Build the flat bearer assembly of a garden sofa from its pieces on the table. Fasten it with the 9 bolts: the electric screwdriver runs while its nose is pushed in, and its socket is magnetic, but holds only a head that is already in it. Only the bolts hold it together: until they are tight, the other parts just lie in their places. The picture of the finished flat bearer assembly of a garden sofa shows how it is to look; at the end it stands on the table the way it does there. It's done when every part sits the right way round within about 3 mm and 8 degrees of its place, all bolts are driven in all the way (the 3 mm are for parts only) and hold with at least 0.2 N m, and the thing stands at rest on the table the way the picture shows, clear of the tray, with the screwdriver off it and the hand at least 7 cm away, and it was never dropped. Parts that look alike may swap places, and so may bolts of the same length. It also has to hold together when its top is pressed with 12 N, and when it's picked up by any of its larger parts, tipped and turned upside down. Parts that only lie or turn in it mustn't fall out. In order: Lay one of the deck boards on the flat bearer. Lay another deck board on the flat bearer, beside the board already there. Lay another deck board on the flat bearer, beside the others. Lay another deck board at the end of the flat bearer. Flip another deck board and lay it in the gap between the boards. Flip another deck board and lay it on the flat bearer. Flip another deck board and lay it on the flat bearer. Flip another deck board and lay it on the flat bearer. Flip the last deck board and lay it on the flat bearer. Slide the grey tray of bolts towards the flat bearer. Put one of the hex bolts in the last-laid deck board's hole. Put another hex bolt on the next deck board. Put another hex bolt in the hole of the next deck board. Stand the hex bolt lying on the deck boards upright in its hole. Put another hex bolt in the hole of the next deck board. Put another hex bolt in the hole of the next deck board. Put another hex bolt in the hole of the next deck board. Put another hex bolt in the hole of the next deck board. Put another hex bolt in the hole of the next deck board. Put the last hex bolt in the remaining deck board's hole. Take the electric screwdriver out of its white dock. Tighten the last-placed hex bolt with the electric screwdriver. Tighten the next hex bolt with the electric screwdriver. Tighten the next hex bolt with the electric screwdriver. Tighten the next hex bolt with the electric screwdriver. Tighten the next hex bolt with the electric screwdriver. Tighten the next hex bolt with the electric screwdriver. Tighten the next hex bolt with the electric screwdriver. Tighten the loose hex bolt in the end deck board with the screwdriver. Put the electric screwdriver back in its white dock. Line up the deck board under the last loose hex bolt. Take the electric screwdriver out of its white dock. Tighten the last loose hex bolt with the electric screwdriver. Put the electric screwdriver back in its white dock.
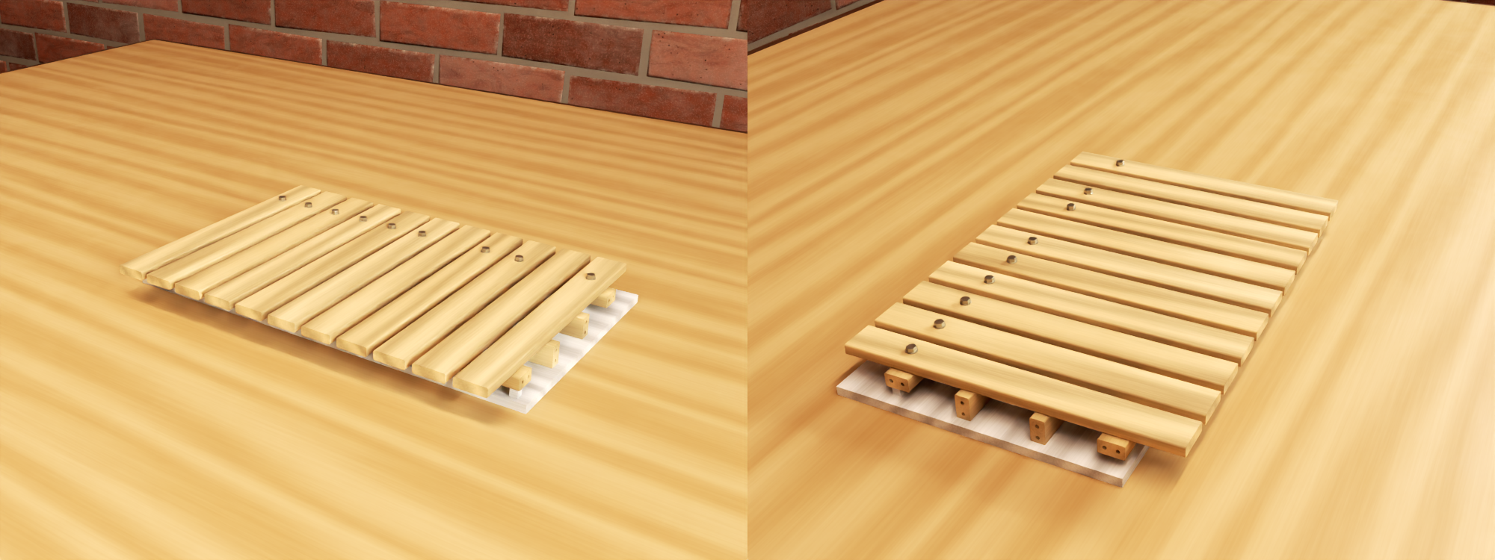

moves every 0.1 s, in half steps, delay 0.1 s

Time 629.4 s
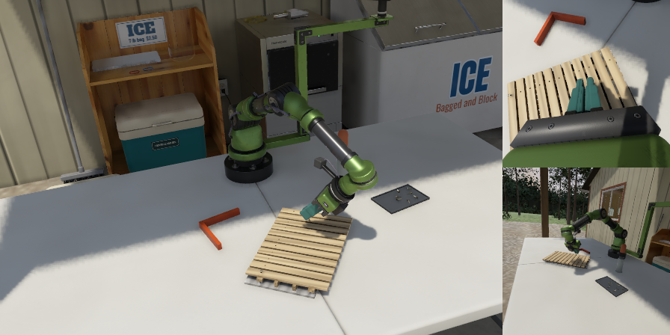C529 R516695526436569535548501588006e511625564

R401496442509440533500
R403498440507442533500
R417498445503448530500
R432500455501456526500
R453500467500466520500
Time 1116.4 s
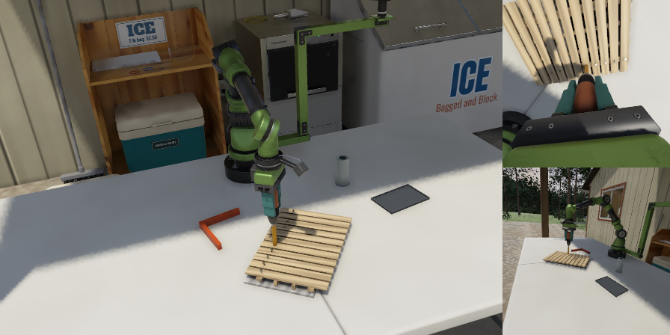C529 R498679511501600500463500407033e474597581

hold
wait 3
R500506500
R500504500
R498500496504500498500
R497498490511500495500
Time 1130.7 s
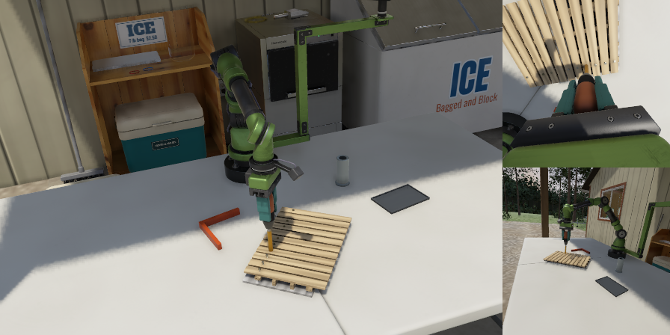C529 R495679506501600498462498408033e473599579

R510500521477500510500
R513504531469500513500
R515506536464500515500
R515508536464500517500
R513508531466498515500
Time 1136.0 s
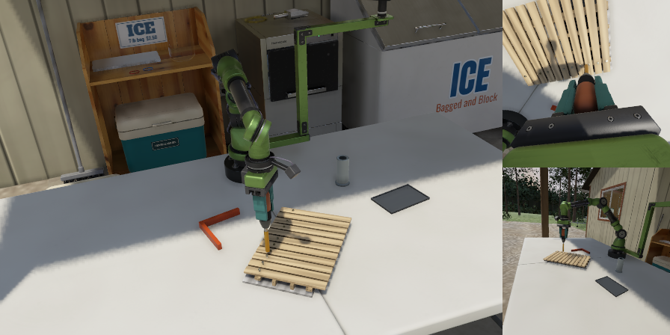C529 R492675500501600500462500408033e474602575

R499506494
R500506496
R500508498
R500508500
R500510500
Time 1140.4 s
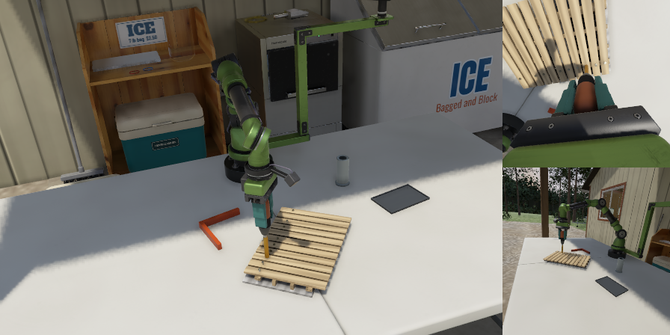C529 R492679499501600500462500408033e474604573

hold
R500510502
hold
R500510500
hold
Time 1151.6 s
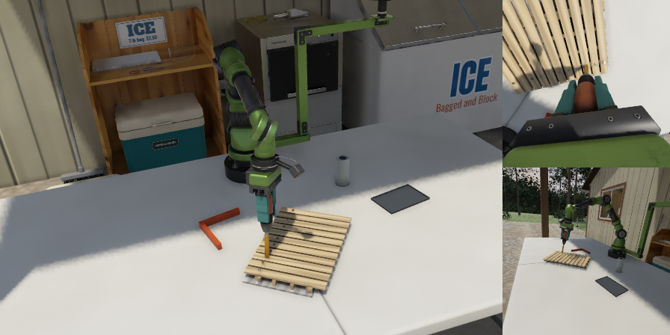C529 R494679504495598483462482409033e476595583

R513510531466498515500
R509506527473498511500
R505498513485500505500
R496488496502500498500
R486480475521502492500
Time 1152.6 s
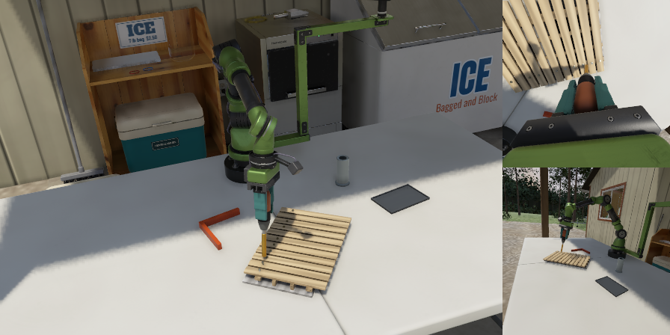C529 R492676500497599489462488408033e474598579

R494496483511500495500
R499498494
hold
hold
hold
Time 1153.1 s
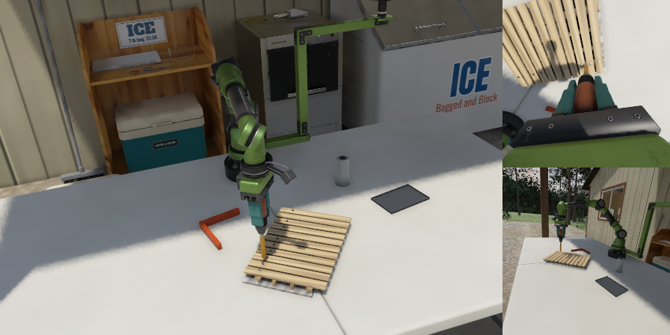C529 R490675496502600499462500408033e473605571

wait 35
R498498496
R497498492
R495502487
R495504485
R497504488
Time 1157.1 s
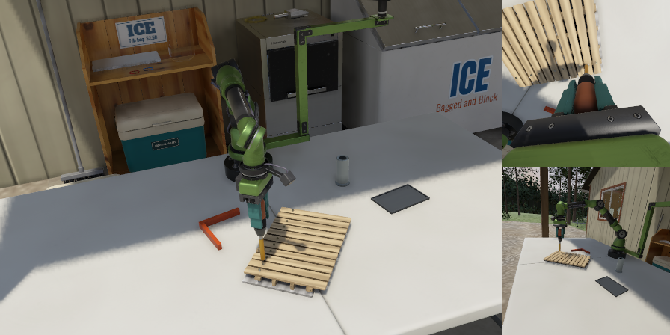C529 R489675493502600499462500408033e474608569

R499506494
R500506498
R500506500
R500508500
R500510500
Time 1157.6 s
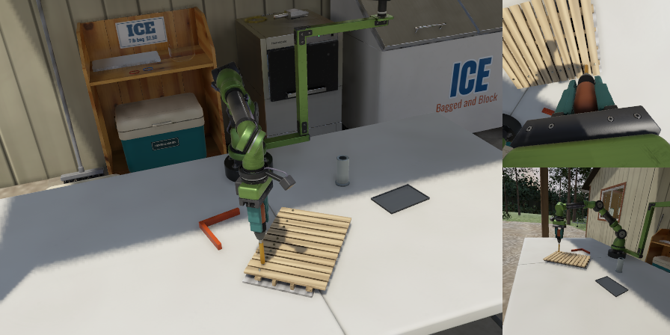C529 R489677492502600499462500408033e474608569

R500510502
R500510502
hold
hold
hold
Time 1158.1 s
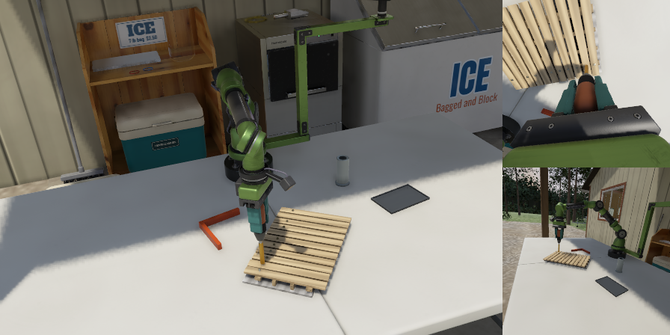C529 R489677492501600498462499408033e473608569

hold
hold
hold
hold
hold
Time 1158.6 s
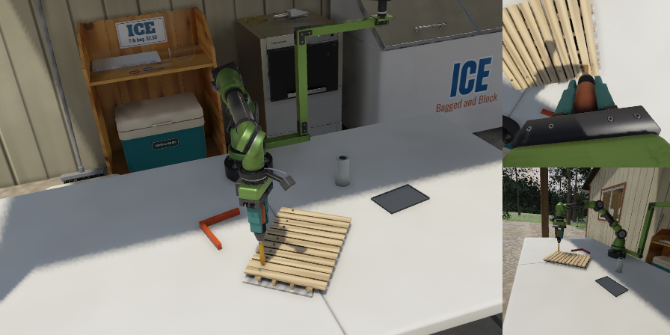C529 R489677492502600498462499408033e473608569

hold
hold
R500508500
R500508498
hold
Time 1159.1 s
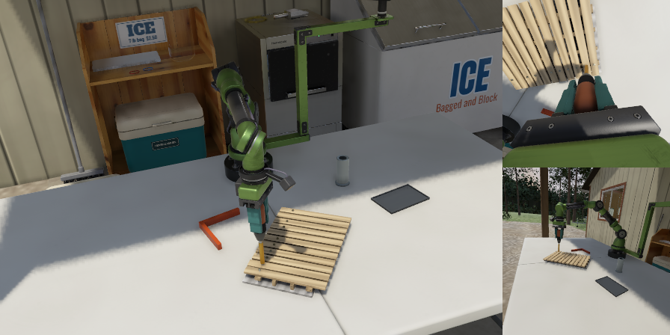C529 R489677492502600499462499408033e474609568

R500506500
R500504500
R500504500
R500502502
R500500502
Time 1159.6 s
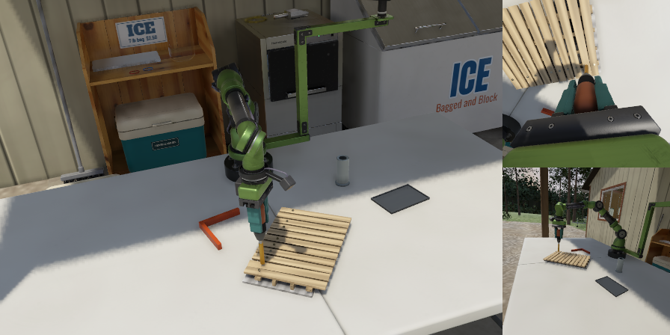C529 R489676492502600499462500408033e474609568

hold
hold
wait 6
R500500500
R500496500
R496494500
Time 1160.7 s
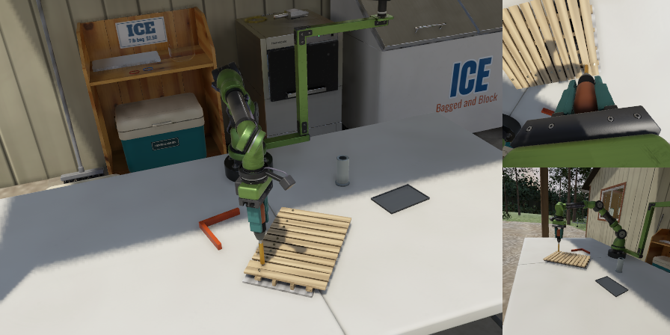C529 R489676492502600499462500408033e474609568

R492490495
R491488493
R489490493500500502500
R491494493
R492496495
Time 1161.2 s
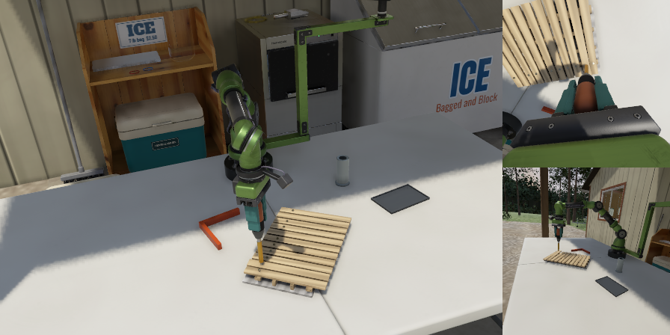C529 R488675491503600500462501408033e473610567

hold
hold
hold
hold
hold
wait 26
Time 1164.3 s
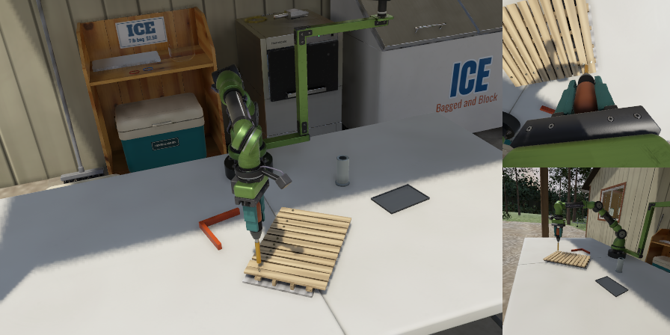C529 R487674490501600499462500408033e474610567

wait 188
R500500496
R501502488
R500502482
R500502480
R499504486
R501508492
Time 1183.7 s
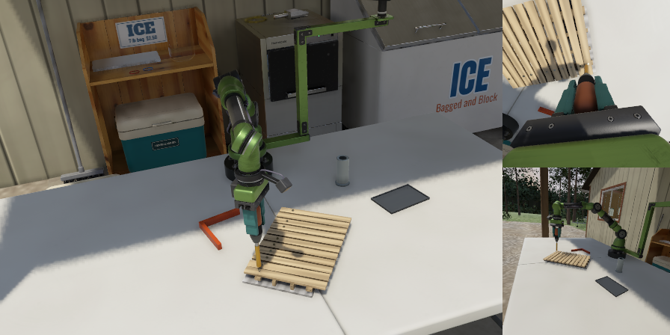C529 R487675487501600500462500408033e475614564

R500506496
R500508500
R498510500
R500514500
hold
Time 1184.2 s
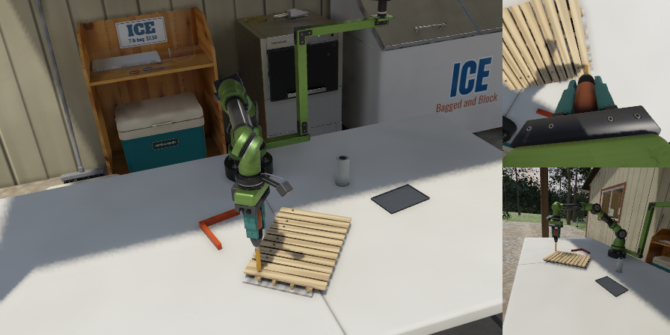C529 R487677486501600499462500408033e475615563

R500512500
hold
hold
hold
hold
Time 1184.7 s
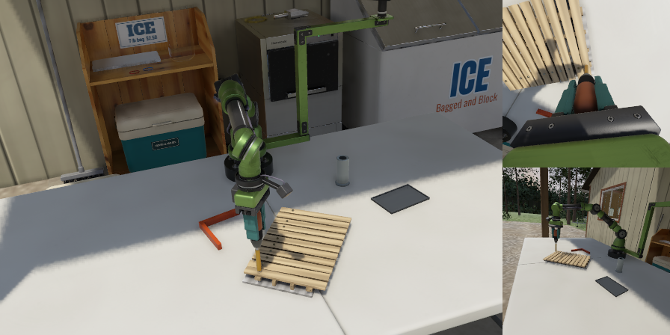C529 R487677486501600500462500408033e475615563

hold
hold
hold
hold
hold
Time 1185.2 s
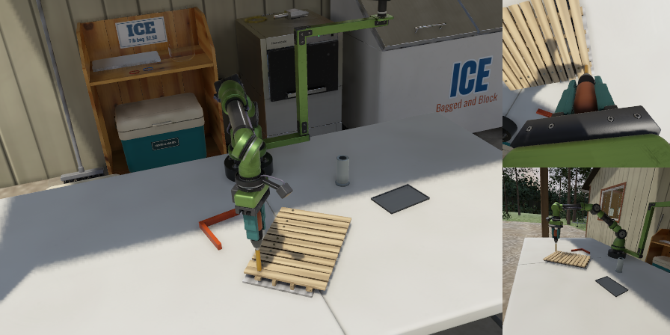C529 R487677486501600500462500408033e475615563

hold
hold
hold
hold
hold
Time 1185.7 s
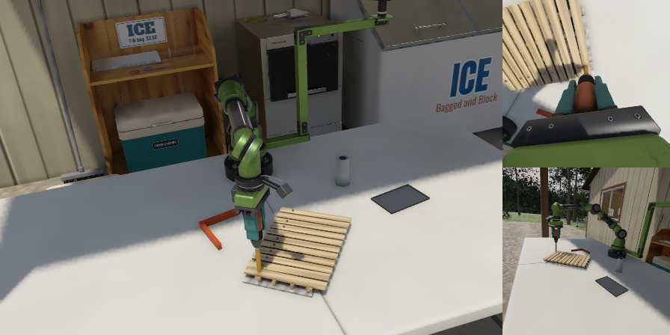C529 R487678486501600500462500408033e475615563

hold
hold
hold
hold
R500508500
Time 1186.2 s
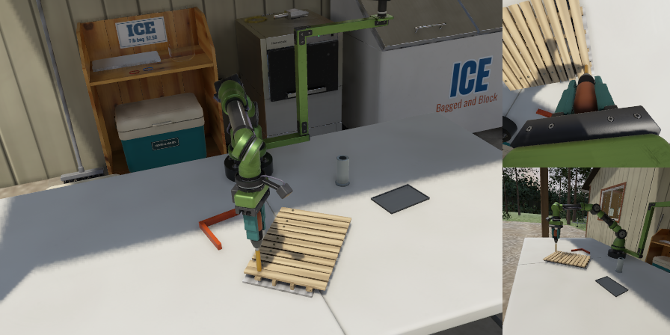C529 R487678486501600500462500408033e475615563

hold
hold
R500508500
hold
hold
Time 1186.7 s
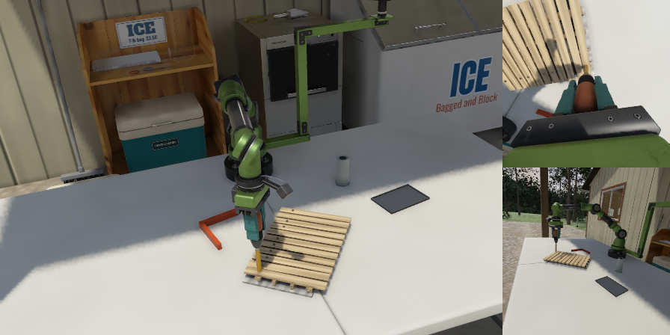C529 R487678486501600499462500408033e475615563

R500508500
hold
R500510498
hold
hold
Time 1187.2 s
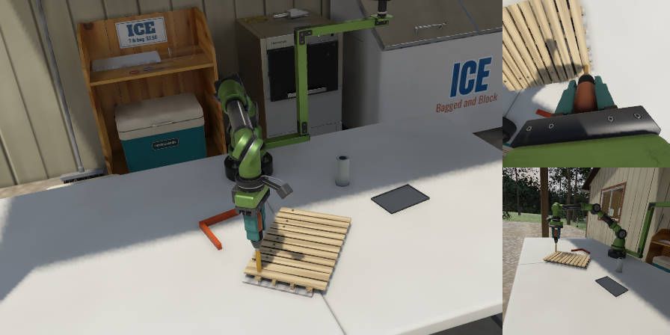C529 R487678486501600500462500408033e475615563

R498508500
R498510500
hold
R498510500
hold
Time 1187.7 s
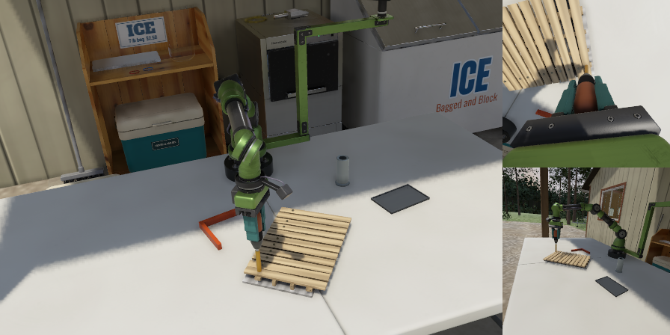C529 R487678486501600500462500408033e475615563

R498510500
hold
hold
R500510502
hold
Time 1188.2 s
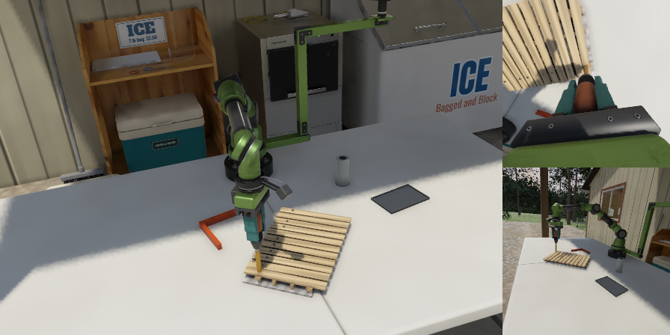C529 R487679486502600499462500408033e475615563

R500512500
hold
hold
R498510500
hold
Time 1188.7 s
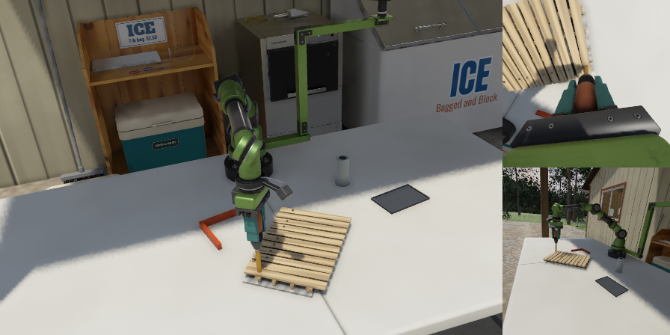C529 R487679486501600499462500408033e475615563

hold
R498512500
hold
hold
hold
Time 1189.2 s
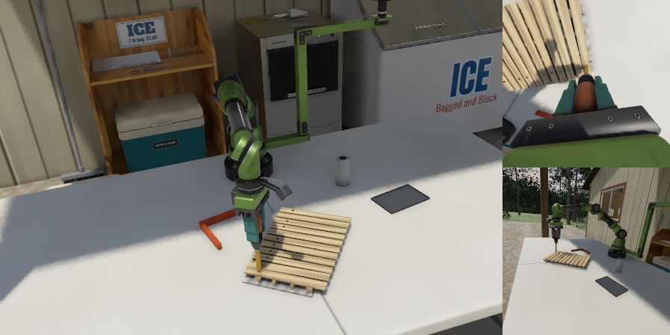C529 R487679486502600499462500407033e474615563

R500512500
hold
hold
hold
hold
hold
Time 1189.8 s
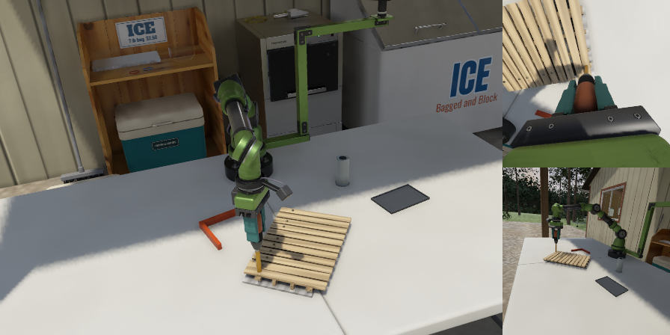C529 R487679486501600499462500408033e475615563

hold
hold
hold
hold
hold
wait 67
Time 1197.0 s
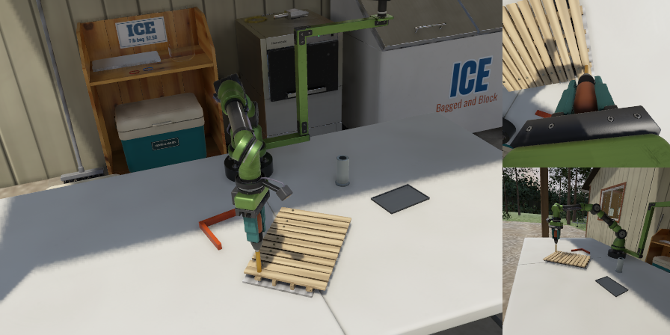C529 R487679486501600499462500408033e475615563

hold
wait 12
R500510502
R500506500
R500502502
R502500504496500502500
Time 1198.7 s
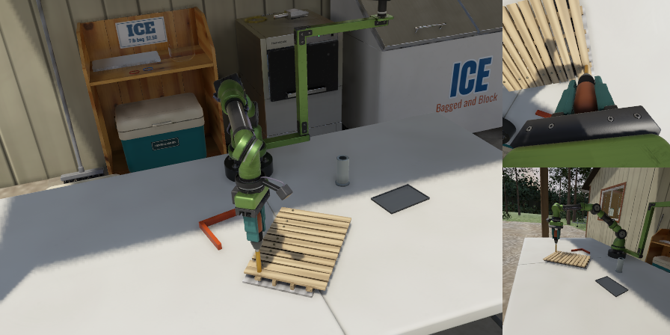C529 R487679486501600499462500408033e475615563

R505500513487500505500
R508502523477500510500
R513504531468500515500
R515508534464500517500e507436571
R513510533464500517500
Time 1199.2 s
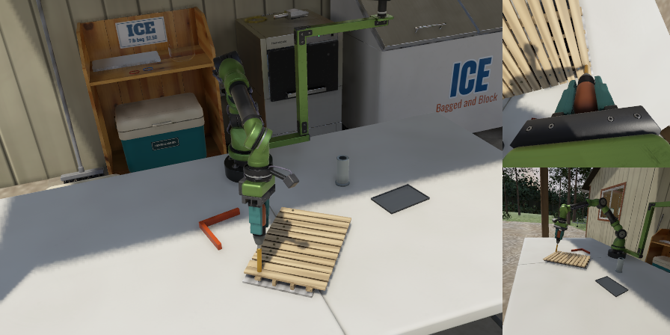C529 R490679493491597476463474411033e475599578

R509510531466500515500
R508506523473500511500
R503496510487500505500
R496482496504500498500
R490472479523500492500
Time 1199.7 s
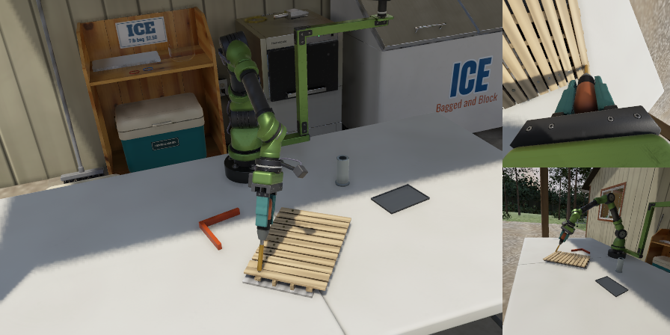C529 R492680498485590459466456417033e479593588

R489470469536500485500
R491474465542500482500
R491482469542500482500
R494488475534500485500
R496490483521500490500
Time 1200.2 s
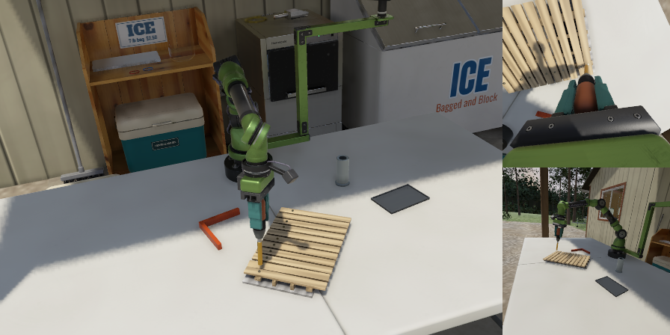C529 R489673489499600495462495408033e475608568

R499494492511500495500
hold
hold
hold
hold
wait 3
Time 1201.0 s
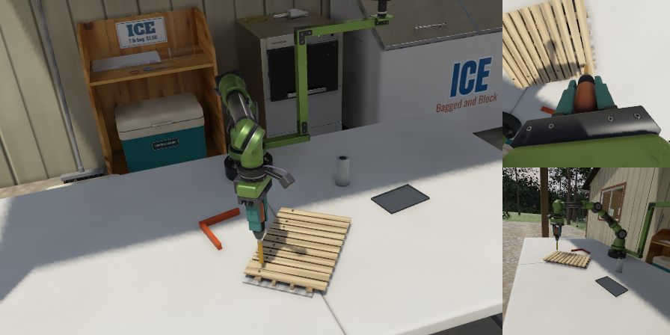C529 R489673488502600500462500408033e475612565

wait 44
R500496500
R502488504
R503480508
R512470521
R523466534
R535464554
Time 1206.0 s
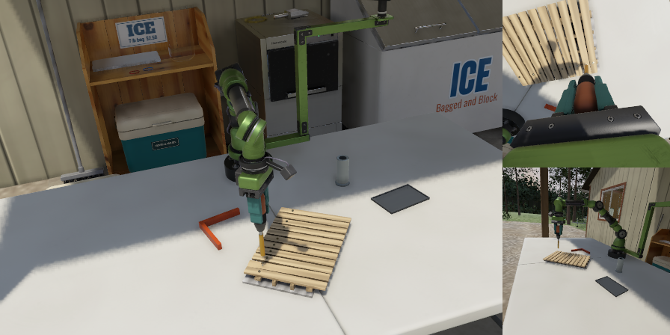C529 R491668492502600499462500408033e476609568

R545468569
R553474578
R554478582
R554478584e508458565
R554478584
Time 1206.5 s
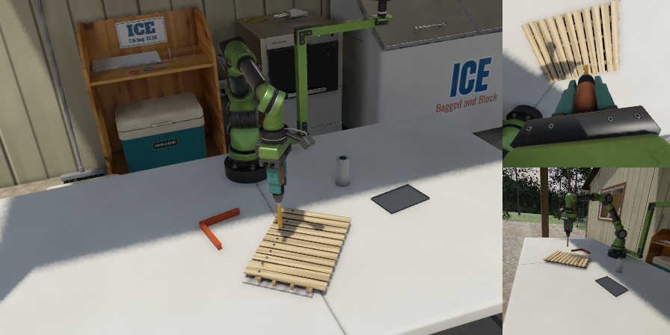C529 R504661512502600499462500408033e478595584

R554482586
R554484588500498500500
R552484588
R552482586
R554484586
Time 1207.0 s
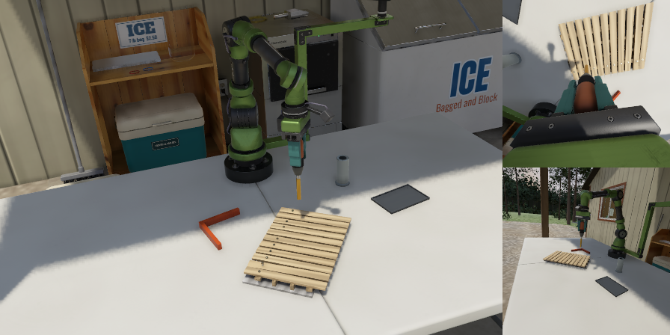C529 R518656536502600499463499407033e482586603

R556488586
R556494586
R556496584
R556500582
R558502582
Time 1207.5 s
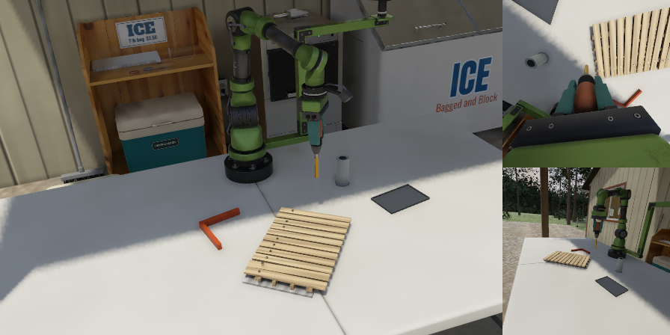C529 R533654559502600499463499407033e484583619

R556500584
R554498586
R554502586
R552506584
R547504575
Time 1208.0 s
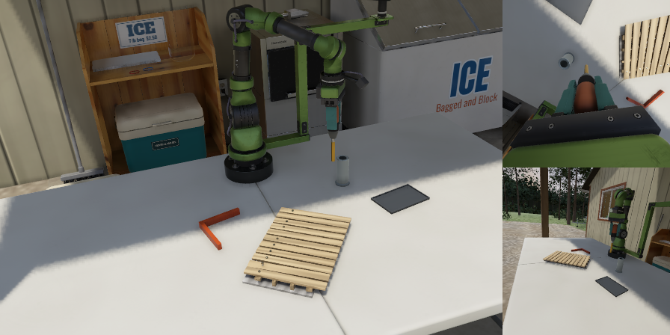C529 R550656585501600499463499407033e485583627

R538504564
R528512545502498498500
R519522528
R511534515
R504546504
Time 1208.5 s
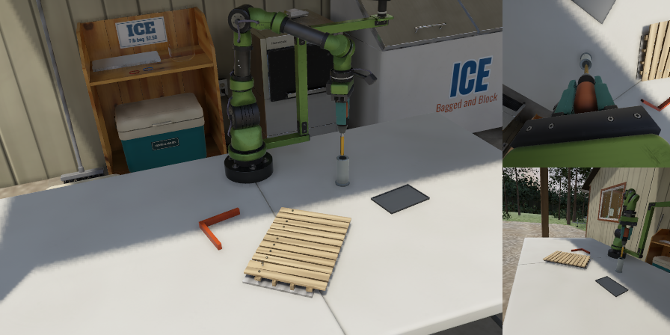C529 R557660596502600500463500407033e486583626

R502552500500500500500
R502554500
R502552500
R500550500
R500542500
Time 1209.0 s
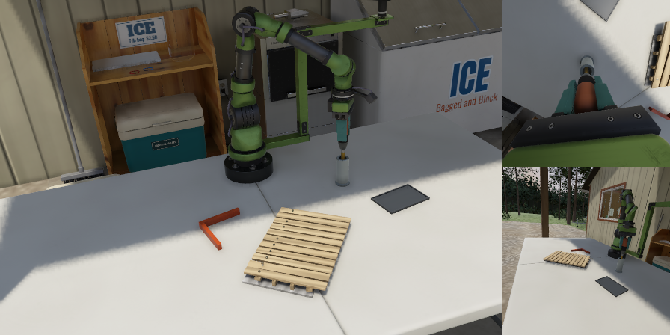C529 R557676596502600500463500407033e489584617

R500532500
R500522500
R500514500
R500508500
R500504498
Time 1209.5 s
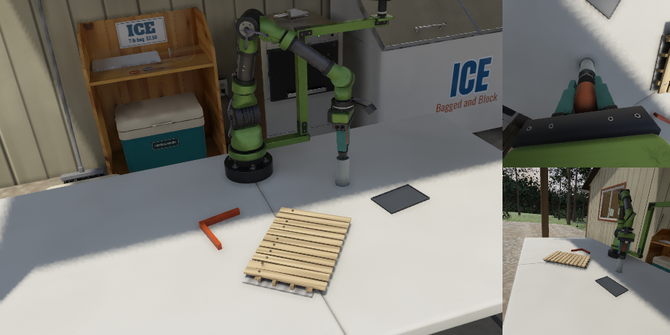C529 R557682596502600500463500407033e491584613

hold
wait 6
R500500500
R500502500
R500506500
R500506500
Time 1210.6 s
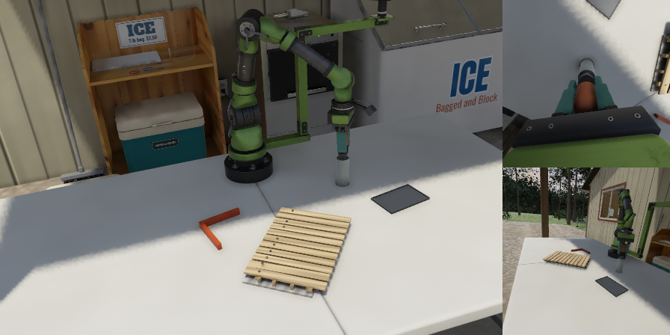C529 R557683596502600499463500407033e492585612

R500506500500500500525e506500505
hold
hold
hold
R500502500
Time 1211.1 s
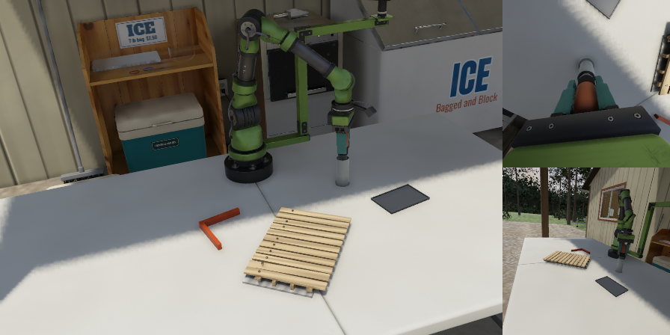C529 R557684596502600499463500407042e492585613

hold
hold
R500494500
R500484502
R500470500
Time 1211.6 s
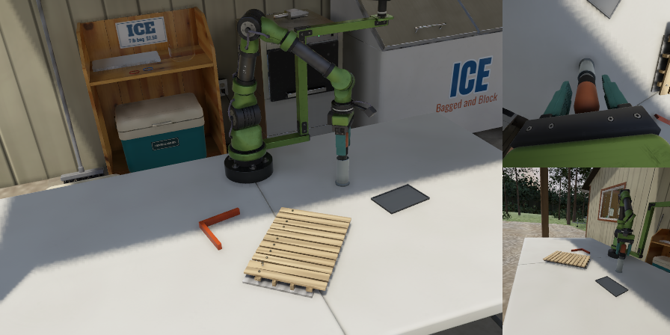C529 R557683596502600499463500407058e492585613

R498460498
R498448500
R498440502
R498436500
R498438500
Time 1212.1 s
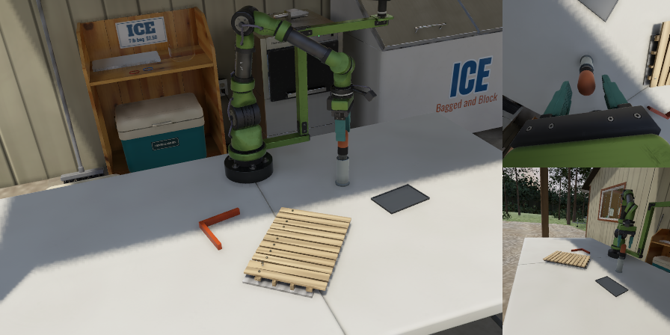C529 R557670596502600499463500407058e488583621

R500450500
R500466500
R500484500
hold
R500500500
